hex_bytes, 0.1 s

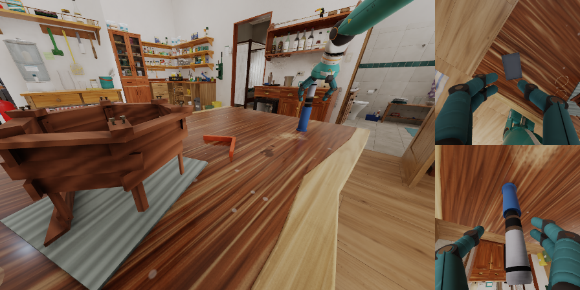R 425 79 675, 9 90 42, -97 -2 23, 79, tips 0 -49 146, 12 48 147, -12 47 147. L -597 -55 -229, 0 100 0, 21 0 98, 33, tips 0 26 146, 12 -24 147, -12 -24 146. Base. Head -44 25. Camera 236, 0 42 91, 100 0 0

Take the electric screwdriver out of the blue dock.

7F67EB7EE8038287FD5E4800800800800800800800800800800800800800800800BCD800800800800800800800800800800800800800800
